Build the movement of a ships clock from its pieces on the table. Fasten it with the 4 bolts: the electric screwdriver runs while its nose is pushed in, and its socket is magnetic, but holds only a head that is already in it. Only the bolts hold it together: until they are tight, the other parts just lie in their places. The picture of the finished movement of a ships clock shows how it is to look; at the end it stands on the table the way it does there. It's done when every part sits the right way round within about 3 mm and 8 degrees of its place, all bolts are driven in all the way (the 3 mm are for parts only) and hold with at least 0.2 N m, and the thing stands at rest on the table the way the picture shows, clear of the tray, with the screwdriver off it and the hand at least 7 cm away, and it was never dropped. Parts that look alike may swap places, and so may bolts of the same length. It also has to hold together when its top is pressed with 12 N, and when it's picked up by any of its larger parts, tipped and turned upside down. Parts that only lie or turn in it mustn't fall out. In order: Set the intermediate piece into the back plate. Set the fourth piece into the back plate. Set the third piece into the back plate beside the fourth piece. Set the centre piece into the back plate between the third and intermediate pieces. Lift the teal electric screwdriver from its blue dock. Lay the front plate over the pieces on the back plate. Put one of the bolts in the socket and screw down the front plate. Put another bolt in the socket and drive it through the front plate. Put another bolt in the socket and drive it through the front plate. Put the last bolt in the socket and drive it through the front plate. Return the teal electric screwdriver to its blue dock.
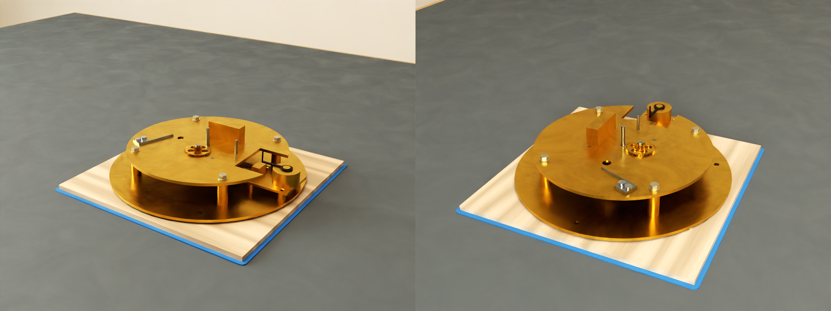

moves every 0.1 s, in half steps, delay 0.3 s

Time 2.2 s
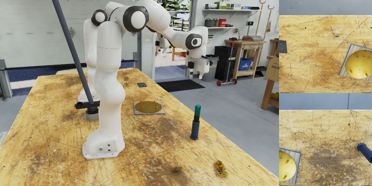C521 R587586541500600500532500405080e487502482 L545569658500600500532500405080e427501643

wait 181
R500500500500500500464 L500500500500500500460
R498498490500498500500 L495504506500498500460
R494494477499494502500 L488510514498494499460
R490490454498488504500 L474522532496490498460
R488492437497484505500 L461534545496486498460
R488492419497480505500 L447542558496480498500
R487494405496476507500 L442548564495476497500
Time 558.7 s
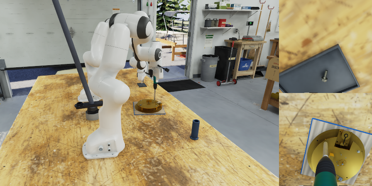C521 R530614603503600501532500405029e489510504 L507656715500600500467500406014e449517670

L505516498500512500500
L502510501
R500510500 L500508500
L498508499
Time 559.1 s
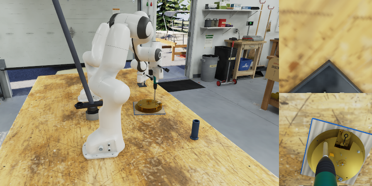C521 R531614603503600501532500405029e489510504 L510660714499600500450500413012e452521673

R500510500 L498506499
R498510499 L500504500
R498512499
hold
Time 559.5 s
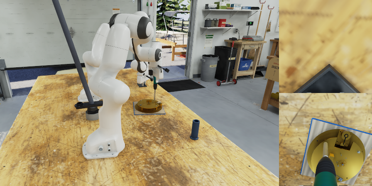C521 R531615603502600500532500405029e489510504 L510662714500600500450500413012e452522673

L500500500500502500488
hold
hold
hold
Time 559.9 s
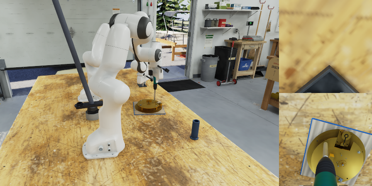C521 R530615603503600501532500405029e489510504 L510662714500600500450500414012e452522674

hold
hold
hold
R498510499 L500498500
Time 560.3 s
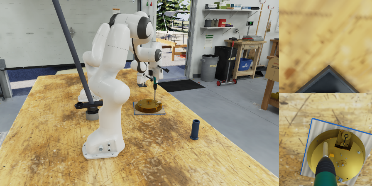C521 R530615603503600501532500405029e489510504 L510662714500600500450500414003e452522674

L500492500
L500484500
R500508500 L499478502
L497476501
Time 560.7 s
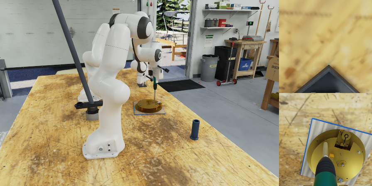C521 R530615603503600501532500405029e489510504 L510661714500600500450500414003e452521673

L497474501
L500480500
L502486501
hold
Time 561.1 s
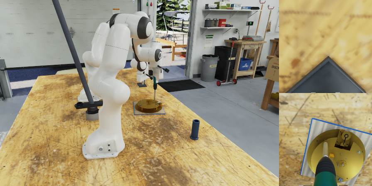C521 R530615603503600500532500405029e489510504 L509656714500600500450500414003e449518672

hold
hold
hold
hold
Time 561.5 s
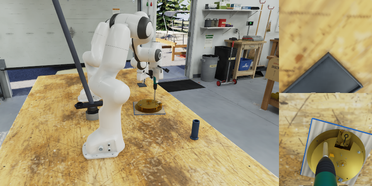C521 R530615603503600500532500405029e489510504 L510655714500600500450500414003e448517671

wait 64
L499492497500498500500
L498482495502494501500
L502474483505484507500
L505470464507472517500
L506466442509458530500
L503464425509444539500
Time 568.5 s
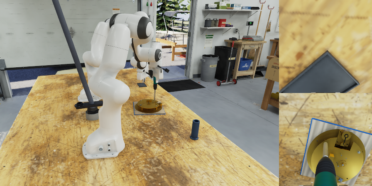C521 R531615603503600501532500405029e489510504 L509652713498600501455500411003e447515668

L503466409508434545500
L500468401504430549500
L501472394495428552500
L502476393486426552500
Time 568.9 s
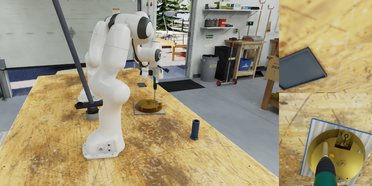C521 R530615603503600500532499405029e489510504 L510645698473596501494500400003e449513657

L506474390479426548500
L507470388472426544500
L508470389465426540500
L512472391461424536500
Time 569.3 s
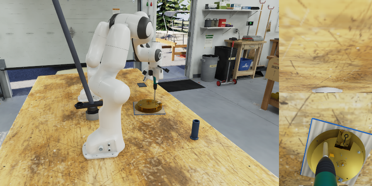C521 R530615603503600501532500405029e489510504 L510639675447580473547501412003e455516654

L514474392457424530500
L511476397454426523500
L511476411455430517500
L515476424460438511500
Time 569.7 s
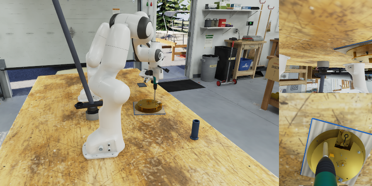C521 R531615603503600501532500405029e489510504 L512633651457554428586500449003e458519657

L513480446470454505500
L505488464478470502500
L502492483488482501500
hold
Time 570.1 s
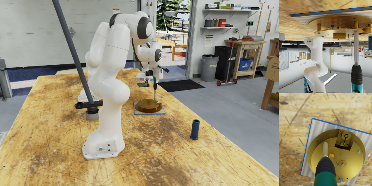C521 R531615603503600501532500405029e489510504 L515628635490528405599500490003e454517659

hold
L500502500
hold
hold
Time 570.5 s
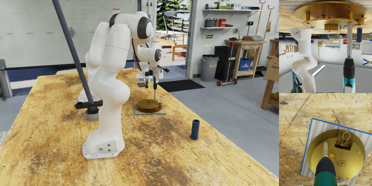C521 R530615603503600500532500405029e489510504 L515627633497523403600500497003e453516659

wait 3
R498506499
R500502500
R500492500
R500482500
R499462502
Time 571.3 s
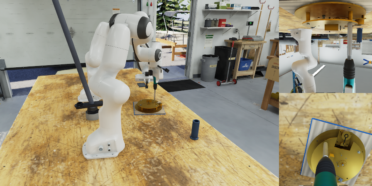C521 R530614603503600501532500405029e489510504 L515627633497523403600500497003e454516659

R499438506
R499420511
R494414515
R488410527
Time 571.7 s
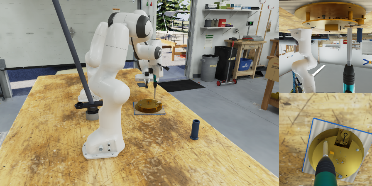C521 R530607603503600502532500405029e487508502 L515627633497523403600500497003e454516659

R483414541
R478424551
R477436558
R469456567
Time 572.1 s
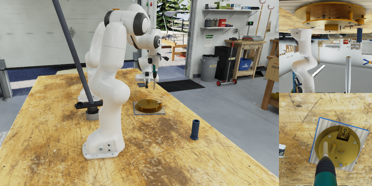C521 R528589609503600501532500405029e484507500 L515627633497523403600500497003e454516659

R463470575
R461486574
R467496566
R478504547
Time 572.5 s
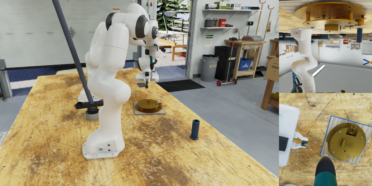C521 R522578623502600501532500405029e486511508 L515627633497523403600500497003e454516659

R488504527
R494500511
R498500504
hold
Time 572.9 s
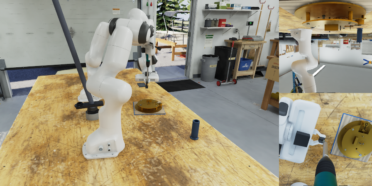C521 R516578633503600501532500405029e487517516 L515627633497523403600500497003e454516659

hold
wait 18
R498502499
R499506497
R499510497
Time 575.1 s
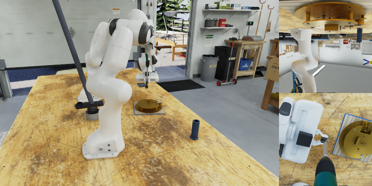C521 R516579634503600501532500405029e487517517 L515627633497523403600500497003e454516659

R499512497
R496514498
R497514496
R501512498
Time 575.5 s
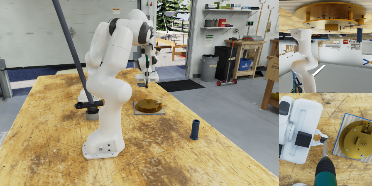C521 R516581633503600501532500405029e487517516 L515627633497523403600500497003e454516659

R502510501
R502510501
R500510500 L500498500
R501514498
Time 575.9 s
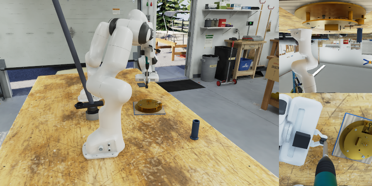C521 R516584633503600501532500405029e487517516 L515627633497523403600500497003e454516659

R499514497
L500496500498500499500
hold
R501508498
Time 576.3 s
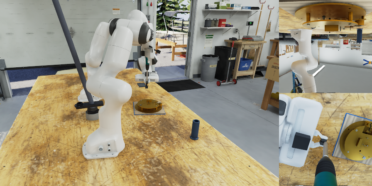C521 R516585633503600502532501405029e488517516 L515628633497523403600500497003e454516659

R501508498
R500504500
R500502500
hold
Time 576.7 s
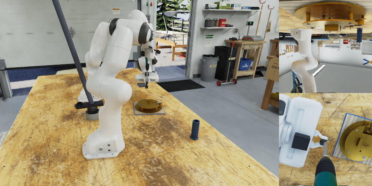C521 R516585633503600502532501405029e488517516 L515628633497523403600500497002e454516659

hold
L500498500
hold
hold
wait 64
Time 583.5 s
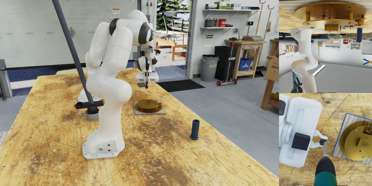C521 R516585633503600502532501405029e488517516 L515628633497523403600500497003e454516659

hold
R500504500 L500498500500500500514
R500500500
R500498500
R500494500
R499490502 L500502504
L500500513
R499496497 L499500529503502499500
R499496488 L497498544507504499500
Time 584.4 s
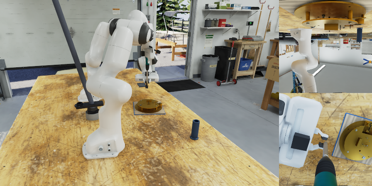C521 R516584633503600501532500405029e488517516 L515627633497523403600500497017e454516659

R495494475 L494496558517508498540
R492498460 L492494568532516494540
R490502441 L487496572549526489540
R488508424 L482498577564534482540
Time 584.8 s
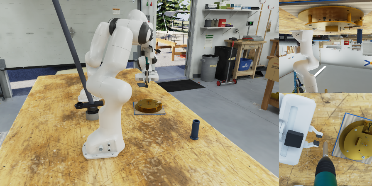C521 R516584631503600501532500405029e487515514 L515627640496527404600500495017e452516660

R486512414 L480496577572542475529
R484516410 L481494576574546471500
R484518410 L480492573573548468500
R486518411 L479490575571548463500
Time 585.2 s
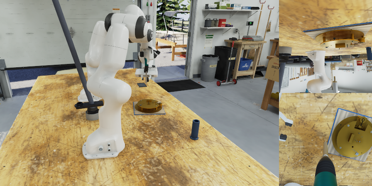C521 R513585618503600502532501405029e480507502 L511626656483561423597495474052e443509655

R486518411 L481490571565548462500
R483520412 L484492561557544464500
R483524416 L487494545543536470500
R484530424 L491496529529524479500
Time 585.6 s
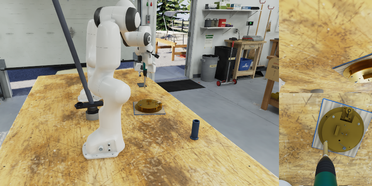C521 R510589599503600502532501405029e470500488 L507625672484594470580494440059e428501649

R486538436 L494500515517514489500
R491546452 L497500505507506495500
R497548467
R500544478
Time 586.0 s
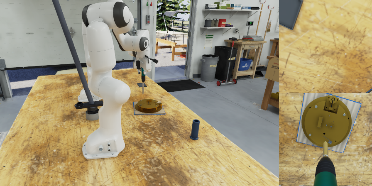C521 R506595581503600502532501405029e461498479 L505624681498600498564500423059e420499647

R500534487 L500500500
R498522490
R498510495
hold
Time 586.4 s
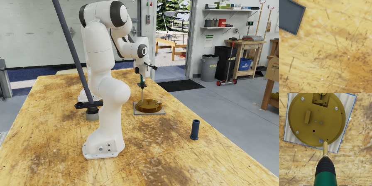C521 R506605575503600501532500405029e461498479 L504624681500600500562500422059e420499647

hold
hold
hold
hold
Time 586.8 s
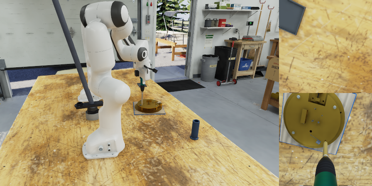C521 R506608574503600501532500405029e462498479 L504624681500600500562500422059e420499647

hold
hold
hold
hold
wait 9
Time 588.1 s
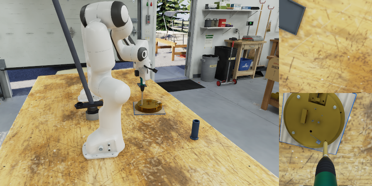C521 R506608574503600501532500405029e462498479 L504624681500600500562500422059e420499647

hold
hold
hold
hold
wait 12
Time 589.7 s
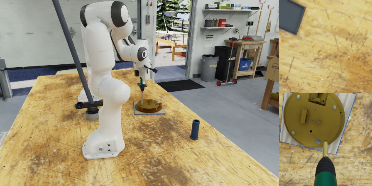C521 R506608574503600501532500405029e462498479 L504624681500600500562500422059e420499647

hold
hold
hold
hold
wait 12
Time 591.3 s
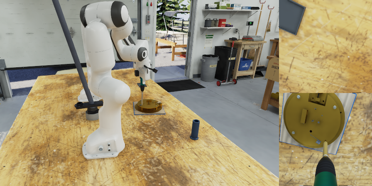C521 R506608574503600501532500405029e462498479 L504624681500600500562500422059e420499647

hold
hold
hold
hold
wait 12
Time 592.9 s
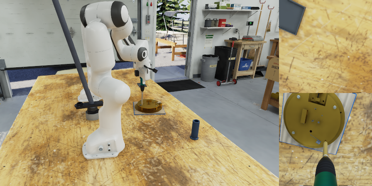C521 R506608574503600501532500405029e462498479 L504624681500600500562500422059e420499647

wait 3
R500500500
R500504500
R500508500
R501510498
R500510500
R500510500
R500510500
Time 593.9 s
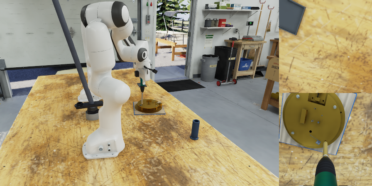C521 R506609574503600501532500405029e462499480 L504624681500600500562500422059e420499647

R500510500
R499510502
R499508502
R500508500
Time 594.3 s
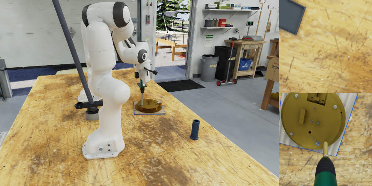C521 R506612574503600501532500405029e463499481 L504624681500600500562500422059e420499647

R499508497
R499508497
R498508499
hold
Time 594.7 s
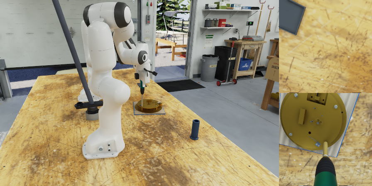C521 R506613574503600501532500405029e464499482 L504624681500600500562500422059e420499647

hold
hold
hold
hold
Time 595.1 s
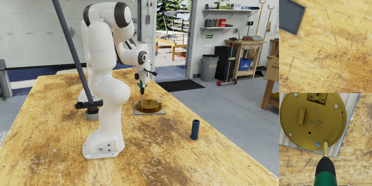C521 R505613574503600501532500405029e464499482 L504624681500600500562500422059e420499647

hold
hold
hold
hold
